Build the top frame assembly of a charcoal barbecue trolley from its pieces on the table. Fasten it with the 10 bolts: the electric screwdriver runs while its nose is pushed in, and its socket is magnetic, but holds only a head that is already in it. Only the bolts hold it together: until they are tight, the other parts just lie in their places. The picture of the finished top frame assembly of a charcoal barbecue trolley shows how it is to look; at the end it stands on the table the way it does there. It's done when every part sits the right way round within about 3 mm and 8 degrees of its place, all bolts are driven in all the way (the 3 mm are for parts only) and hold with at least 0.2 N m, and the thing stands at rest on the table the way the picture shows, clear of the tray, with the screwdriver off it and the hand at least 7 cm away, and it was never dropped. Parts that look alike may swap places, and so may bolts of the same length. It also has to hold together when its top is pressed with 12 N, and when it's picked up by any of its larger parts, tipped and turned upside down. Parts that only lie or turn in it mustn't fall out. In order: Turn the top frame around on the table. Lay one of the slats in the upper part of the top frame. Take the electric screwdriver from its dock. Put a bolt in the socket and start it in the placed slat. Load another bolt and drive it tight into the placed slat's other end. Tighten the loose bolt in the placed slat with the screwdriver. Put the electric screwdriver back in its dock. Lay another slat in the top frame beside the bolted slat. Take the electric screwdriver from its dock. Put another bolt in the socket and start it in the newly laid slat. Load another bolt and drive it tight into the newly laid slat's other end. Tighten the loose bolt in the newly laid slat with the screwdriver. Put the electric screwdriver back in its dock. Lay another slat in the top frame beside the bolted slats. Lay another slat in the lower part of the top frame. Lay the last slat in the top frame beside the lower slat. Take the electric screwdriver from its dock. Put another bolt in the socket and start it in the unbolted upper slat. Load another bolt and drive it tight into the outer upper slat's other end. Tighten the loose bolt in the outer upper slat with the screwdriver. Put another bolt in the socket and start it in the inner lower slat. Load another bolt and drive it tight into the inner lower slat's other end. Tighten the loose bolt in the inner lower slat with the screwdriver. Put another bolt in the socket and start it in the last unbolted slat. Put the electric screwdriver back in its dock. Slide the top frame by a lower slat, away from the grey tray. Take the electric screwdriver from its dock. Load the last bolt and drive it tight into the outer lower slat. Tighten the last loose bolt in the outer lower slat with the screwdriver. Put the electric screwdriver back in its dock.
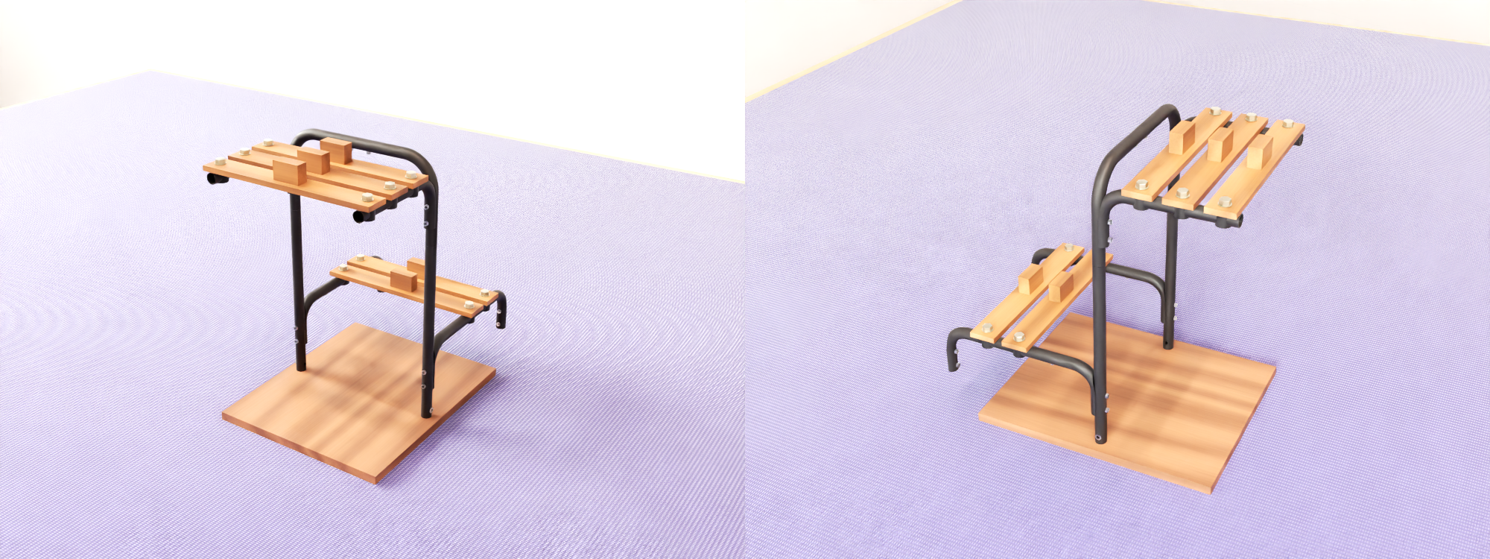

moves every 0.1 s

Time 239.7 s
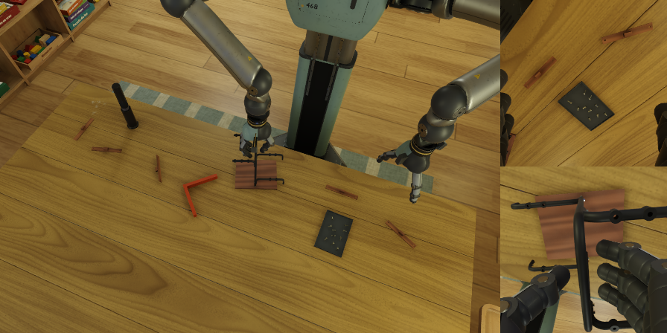C558 R508741419500600500400500503025t500478645i523520647m500520647r477520647e460623452 L612719377500600500532500405126t500576645i523426647m500426647r477426647e672615407

R500489501t500498500m500501500
R500482501t500497500i500503500m500503500r500503500
R500477500
R500474497t500497500i500503500m500503500r500503500
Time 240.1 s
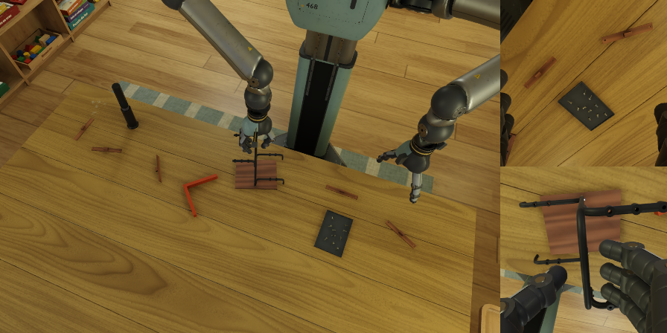C558 R508733418500600500400500503030t500475645i523523647m500523647r477523647e459618453 L612719377500600500532500405126t500576645i523426647m500426647r477426647e672615407

R500472493
R499474490t500497500i500503500m500503500r500503500
R497476487i500502500m500502500r500502500
R498480487t500497500i500503500m500503500r500503500
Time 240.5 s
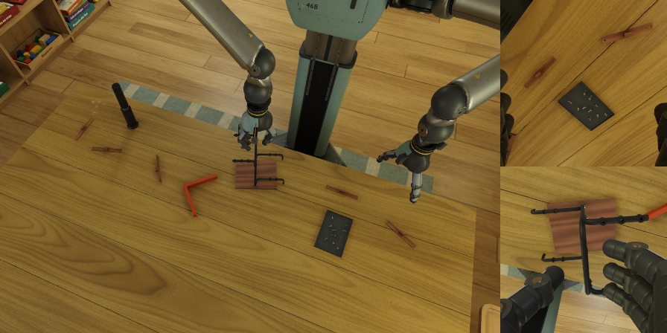C558 R507722413500600500400500503036t500473645i523526647m500526647r477526647e460612455 L613719377500600500532500405126t500576645i523426647m500426647r477426647e672615407

R499487492t500494500i500505500m500505500r500505500
R500493497t500492500i500508500m500508500r500508500
R500497499t500489500i500510500m500510500r500510500
Rt500488500i500511500m500512500r500511500
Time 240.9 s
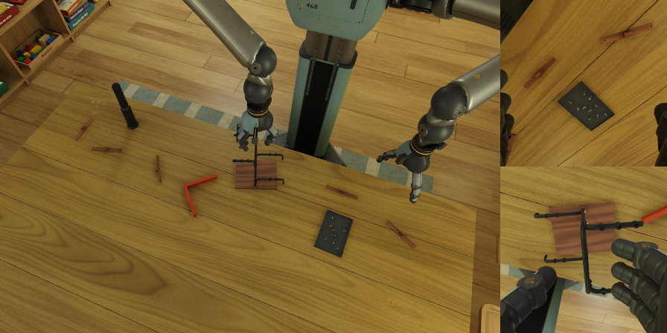C558 R507719411500600500400500503053t500464645i523535647m500535647r477535647e461610455 L613719377500600500532500405126t500576645i523426647m500426647r477426647e672615407

Rt500490500i500510500m500510500r500510500
hold
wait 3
R499499502
hold
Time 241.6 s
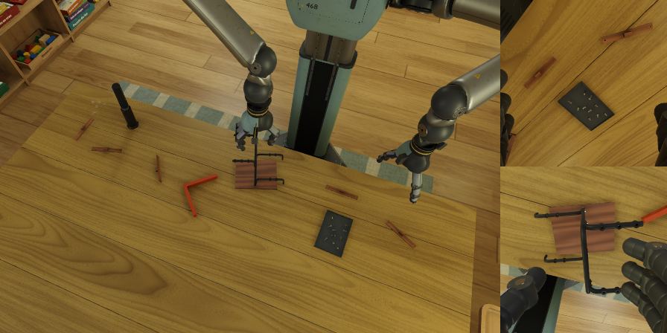C558 R507719411500600500400500503069t500456645i523543647m500543647r477543647e461610455 L613719377500600500532500405126t500576645i523426647m500426647r477426647e672615407

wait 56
Li500499500r500499500
Li500494497r500494497
Li500484492r500484492
Li500480488r500480488
Li500483489r500483489
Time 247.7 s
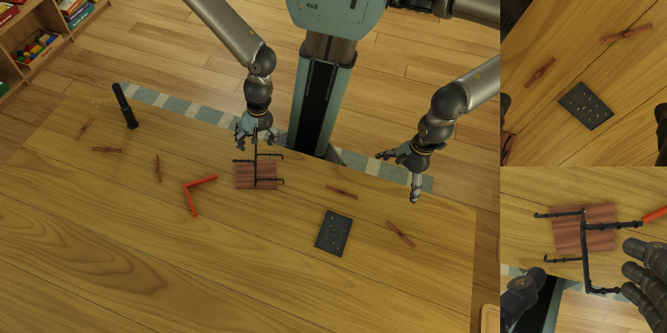C558 R507719411500600500400500503069t500456645i523543647m500543647r477543647e461610455 L612719377500600500532500405126t500576645i523412640m500426647r477412640e672615407

Li500487491r500487491
hold
Li500495496r500495496
hold
hold
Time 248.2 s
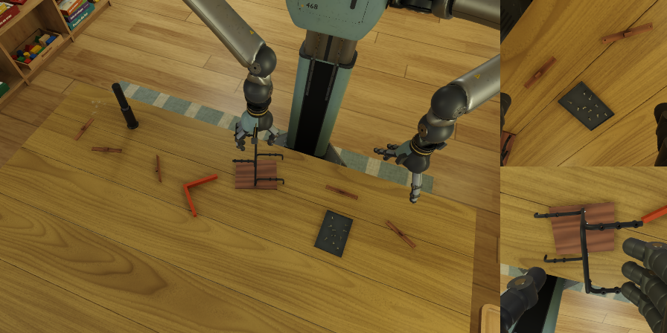C558 R507719411500600500400500503069t500456645i523543647m500543647r477543647e461610455 L612719377500600500532500405126t500576645i523399631m500426647r477399631e672615407

Li500498498r500498498
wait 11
R498499502 L499500502500499500500t500499500i500498498m500501500r500498498
R494499504500501500500 L498502503499498500500t500496502i500499499m500507503r500499499e499506499
R487499508500504500500 L496505505499497500500t500491503i500502501m500515504r500502501
R478498513500507500500 L493510508499494501500t500483505i500504503m500527506r500504503
